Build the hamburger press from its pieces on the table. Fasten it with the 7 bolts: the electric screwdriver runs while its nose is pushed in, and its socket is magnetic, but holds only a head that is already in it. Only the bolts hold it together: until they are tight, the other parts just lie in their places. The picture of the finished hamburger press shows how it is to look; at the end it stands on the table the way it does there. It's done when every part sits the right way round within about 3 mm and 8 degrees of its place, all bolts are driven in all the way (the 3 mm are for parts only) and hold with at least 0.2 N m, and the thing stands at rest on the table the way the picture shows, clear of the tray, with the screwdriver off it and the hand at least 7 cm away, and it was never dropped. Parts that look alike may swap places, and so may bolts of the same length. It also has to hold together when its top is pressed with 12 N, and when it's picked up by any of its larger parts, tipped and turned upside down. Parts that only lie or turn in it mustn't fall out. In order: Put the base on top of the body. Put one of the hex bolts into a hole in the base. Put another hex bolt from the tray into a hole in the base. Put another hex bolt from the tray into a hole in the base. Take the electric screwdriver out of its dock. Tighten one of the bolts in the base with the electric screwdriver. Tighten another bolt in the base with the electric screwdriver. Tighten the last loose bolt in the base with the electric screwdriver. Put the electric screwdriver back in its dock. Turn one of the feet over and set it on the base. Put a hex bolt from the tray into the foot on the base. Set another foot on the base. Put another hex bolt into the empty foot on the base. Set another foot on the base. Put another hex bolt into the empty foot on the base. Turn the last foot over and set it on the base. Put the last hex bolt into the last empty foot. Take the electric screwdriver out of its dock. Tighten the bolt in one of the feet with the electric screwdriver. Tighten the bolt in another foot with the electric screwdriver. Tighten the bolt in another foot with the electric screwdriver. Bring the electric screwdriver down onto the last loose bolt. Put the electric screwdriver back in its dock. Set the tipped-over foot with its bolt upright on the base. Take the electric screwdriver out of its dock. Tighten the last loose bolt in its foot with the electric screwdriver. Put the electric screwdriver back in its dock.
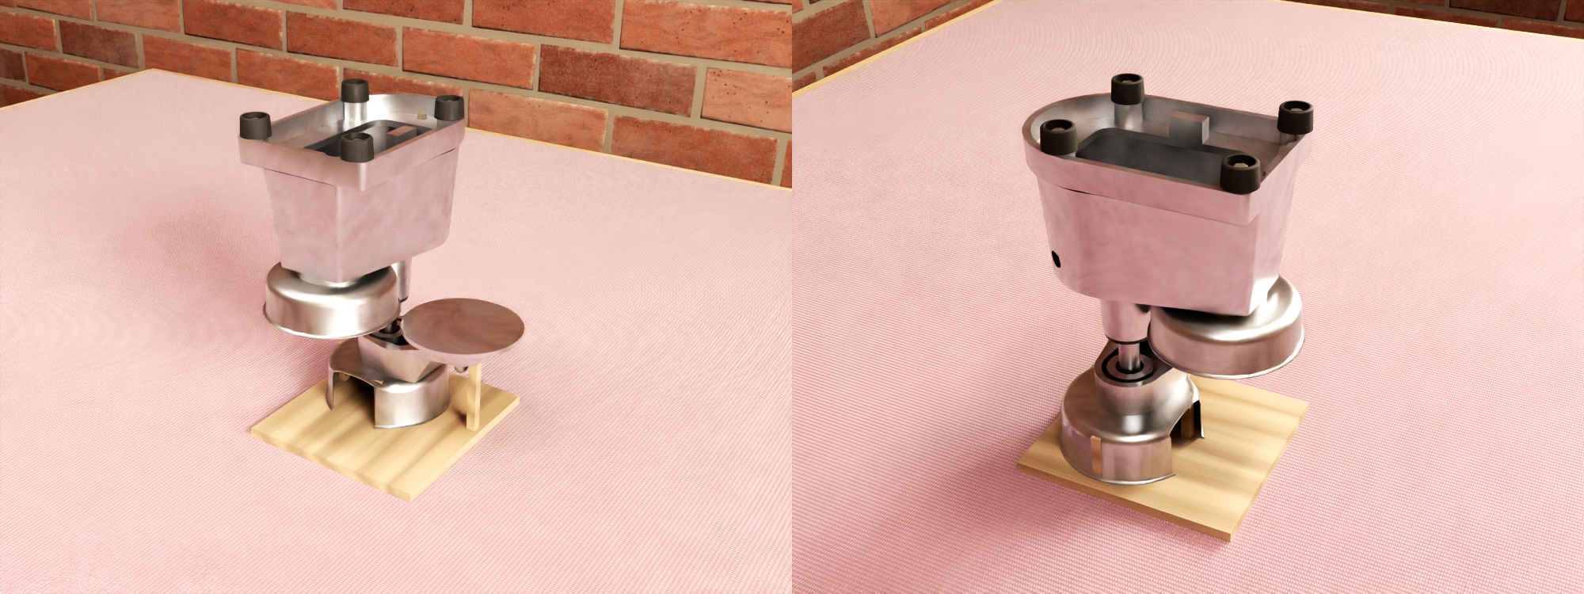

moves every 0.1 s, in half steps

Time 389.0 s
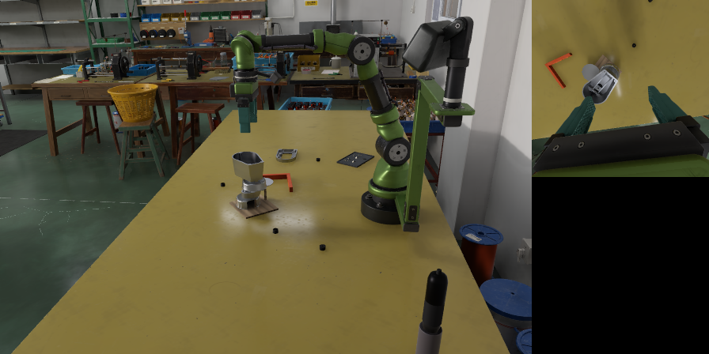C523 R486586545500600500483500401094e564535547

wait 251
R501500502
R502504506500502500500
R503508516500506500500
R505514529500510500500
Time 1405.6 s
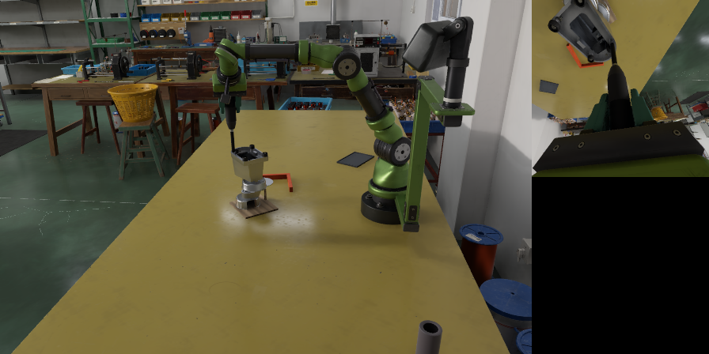C523 R471579573492582557401499488037e553541537

hold
hold
hold
hold
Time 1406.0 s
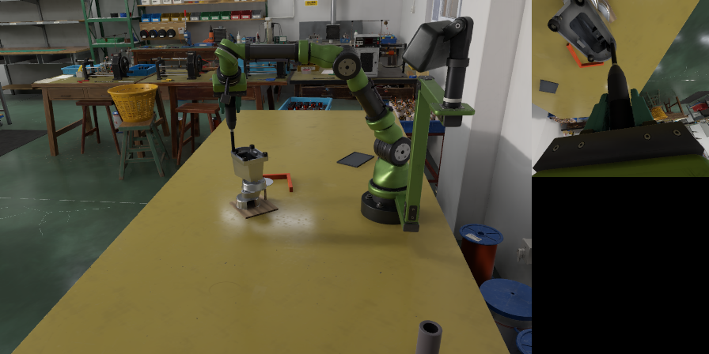C523 R471579572492582557401499488037e553541537

hold
hold
hold
hold
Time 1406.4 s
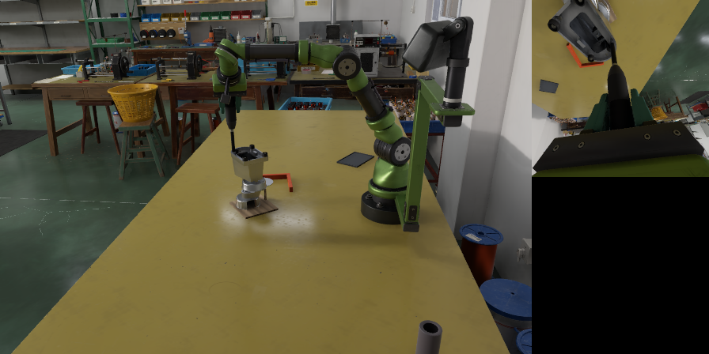C523 R471579572492582557401499488037e553541537

hold
hold
hold
hold
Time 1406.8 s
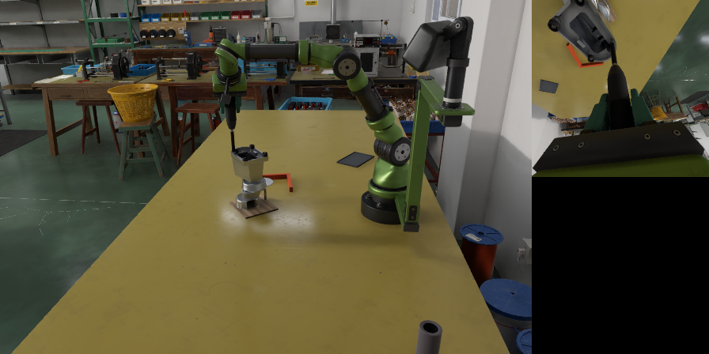C523 R471579573492582557401499488037e553541537

hold
hold
hold
hold
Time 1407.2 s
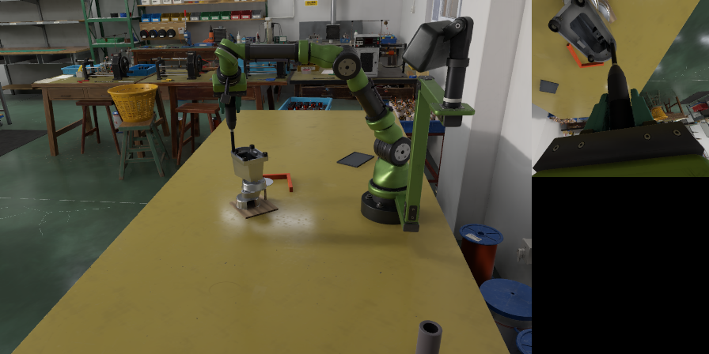C523 R471579572492582557401498488037e553541537

hold
hold
hold
hold
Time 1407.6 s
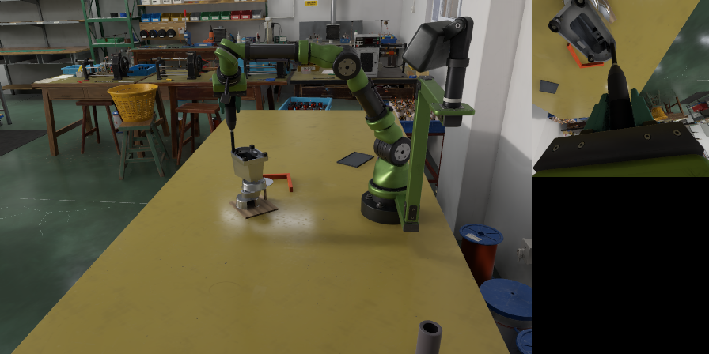C523 R471579572492582557401498488037e553541537

hold
hold
hold
R499512498
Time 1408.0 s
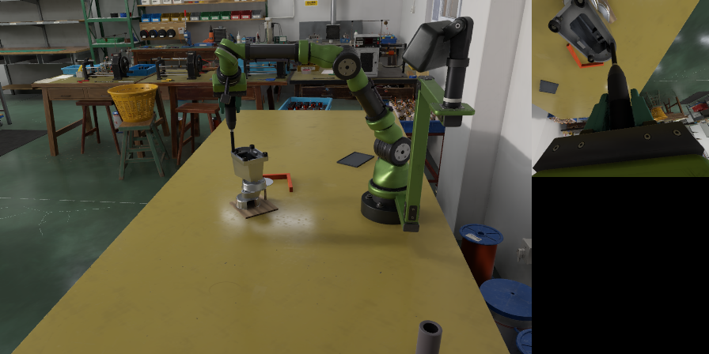C523 R471579573492582557401498488037e553541537

hold
hold
hold
R500514500
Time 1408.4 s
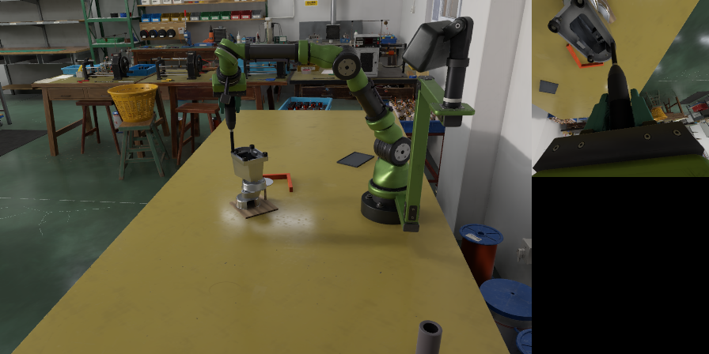C523 R471579572492582557401499488036e553541537

hold
R502514499
hold
hold
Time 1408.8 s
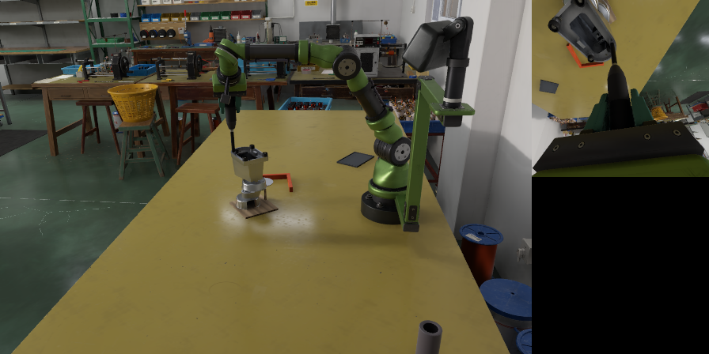C523 R471579572492582557401498488037e553541537

hold
hold
hold
hold
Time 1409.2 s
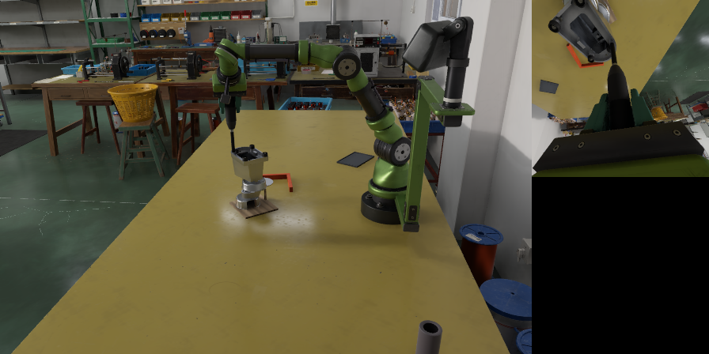C523 R471579572492582557401498488037e553541537

hold
hold
hold
hold
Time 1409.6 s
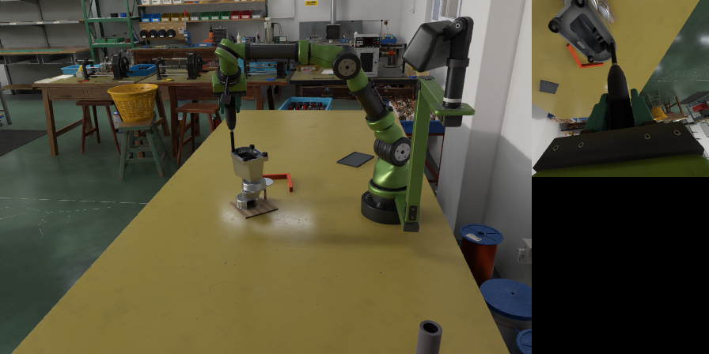C523 R471579572492582557401498488037e553541537

hold
R500512500
hold
R500514500
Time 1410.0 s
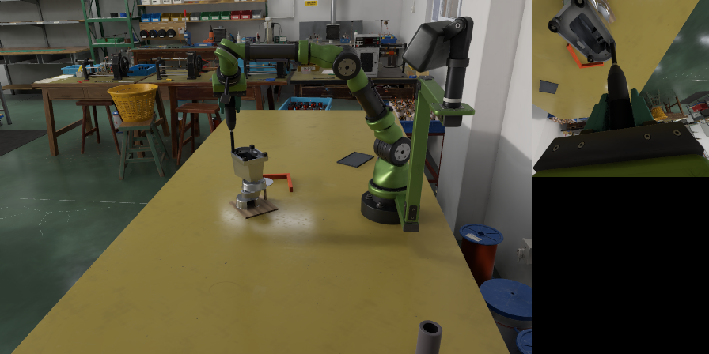C523 R471579573492582557401498488037e553541537

hold
hold
hold
hold
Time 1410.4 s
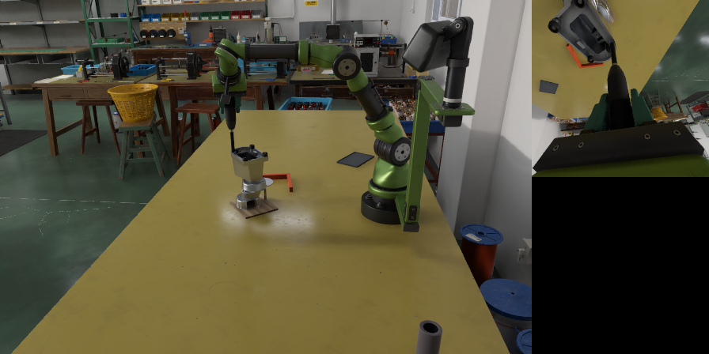C523 R471579572492582557401498488037e553541537

hold
hold
hold
hold
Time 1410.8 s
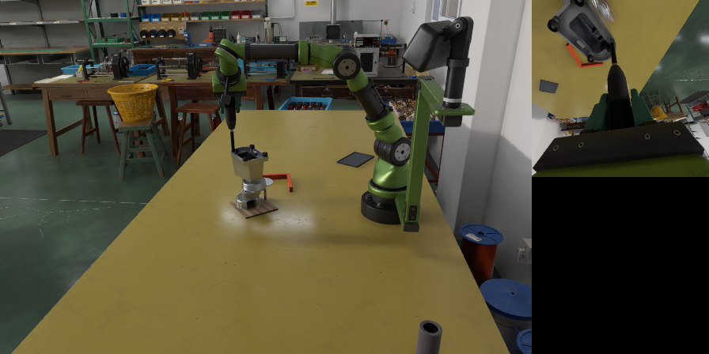C523 R471579572492582557401499488037e553541537

Re497504493
hold
R500514500
hold
